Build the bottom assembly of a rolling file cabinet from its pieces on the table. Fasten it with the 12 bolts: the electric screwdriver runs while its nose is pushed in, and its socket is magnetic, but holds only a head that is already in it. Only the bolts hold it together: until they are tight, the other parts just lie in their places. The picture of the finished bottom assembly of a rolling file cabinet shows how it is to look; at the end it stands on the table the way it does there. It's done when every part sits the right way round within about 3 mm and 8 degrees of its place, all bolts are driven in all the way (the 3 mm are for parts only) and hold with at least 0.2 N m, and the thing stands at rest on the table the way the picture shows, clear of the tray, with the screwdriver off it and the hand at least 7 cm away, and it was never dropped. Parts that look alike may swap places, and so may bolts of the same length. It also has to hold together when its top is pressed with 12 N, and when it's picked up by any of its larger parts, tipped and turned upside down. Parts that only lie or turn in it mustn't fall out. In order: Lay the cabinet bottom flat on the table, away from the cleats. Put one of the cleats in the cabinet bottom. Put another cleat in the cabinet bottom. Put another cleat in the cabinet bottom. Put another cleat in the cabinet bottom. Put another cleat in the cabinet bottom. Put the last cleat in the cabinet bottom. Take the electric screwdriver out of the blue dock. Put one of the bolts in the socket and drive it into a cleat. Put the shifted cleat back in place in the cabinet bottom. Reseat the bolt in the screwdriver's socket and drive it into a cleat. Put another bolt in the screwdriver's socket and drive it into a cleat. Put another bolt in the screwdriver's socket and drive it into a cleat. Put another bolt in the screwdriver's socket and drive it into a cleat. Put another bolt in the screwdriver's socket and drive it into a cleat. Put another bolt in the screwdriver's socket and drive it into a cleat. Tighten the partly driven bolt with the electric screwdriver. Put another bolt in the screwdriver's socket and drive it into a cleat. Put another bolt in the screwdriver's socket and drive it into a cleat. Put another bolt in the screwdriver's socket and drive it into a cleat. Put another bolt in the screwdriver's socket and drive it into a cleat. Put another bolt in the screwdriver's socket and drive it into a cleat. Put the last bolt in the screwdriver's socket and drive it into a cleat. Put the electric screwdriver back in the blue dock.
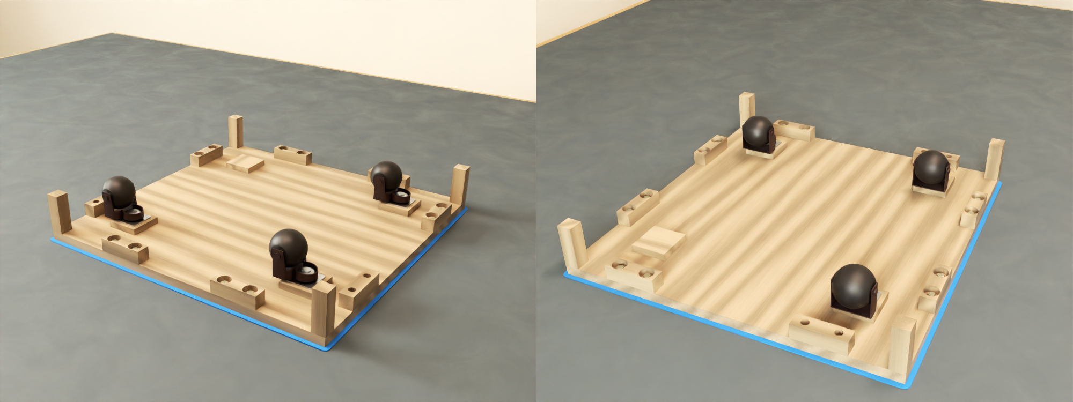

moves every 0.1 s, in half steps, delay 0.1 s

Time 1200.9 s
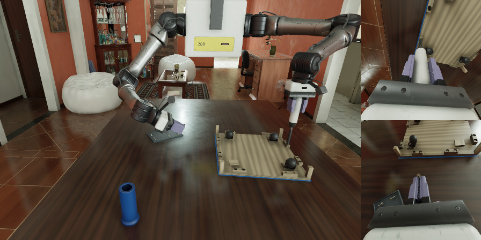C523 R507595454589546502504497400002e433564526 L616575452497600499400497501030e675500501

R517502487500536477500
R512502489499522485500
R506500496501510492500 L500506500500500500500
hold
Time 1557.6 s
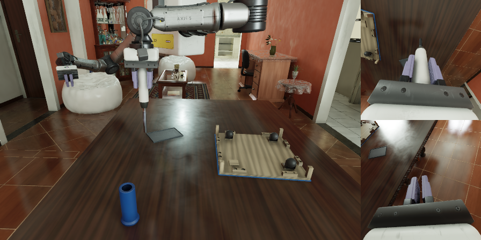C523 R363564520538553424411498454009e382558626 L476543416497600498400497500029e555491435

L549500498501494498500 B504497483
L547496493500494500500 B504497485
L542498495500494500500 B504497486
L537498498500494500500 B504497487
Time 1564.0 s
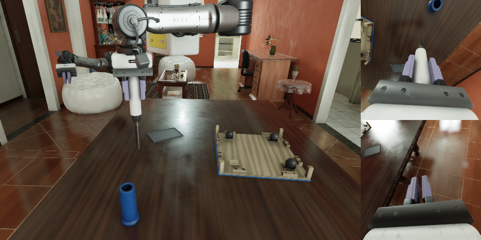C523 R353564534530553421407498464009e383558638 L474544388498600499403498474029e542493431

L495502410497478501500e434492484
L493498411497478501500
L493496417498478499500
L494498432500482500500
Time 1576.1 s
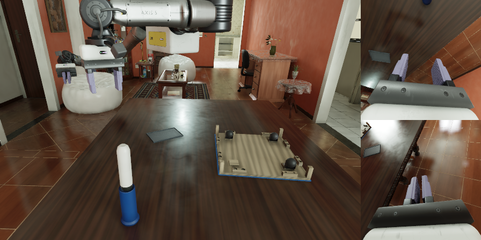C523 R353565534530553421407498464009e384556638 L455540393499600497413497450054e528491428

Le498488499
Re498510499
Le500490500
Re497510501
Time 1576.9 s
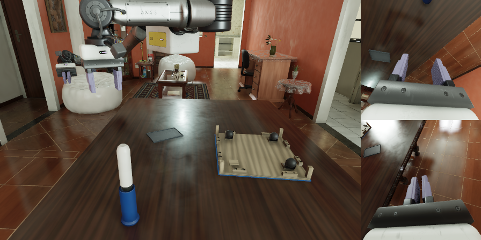C523 R353564534530553421407498464009e384556638 L455540393499600498413498451054e528491428

Le500494500
hold
hold
hold
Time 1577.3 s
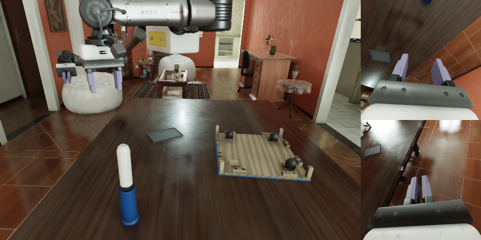C523 R353564534530553421407498464009e384556638 L455539393499600498413498451054e528490428

hold
hold
hold
hold
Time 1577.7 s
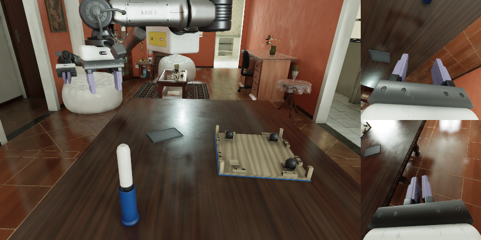C523 R353564534530553421407498463009e384557638 L455540393499600498413498451054e528490428

hold
hold
hold
hold
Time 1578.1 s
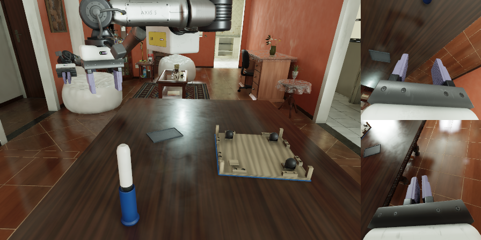C523 R353564534530553421407498463009e384557638 L455540393499600498413498451054e528490428

done
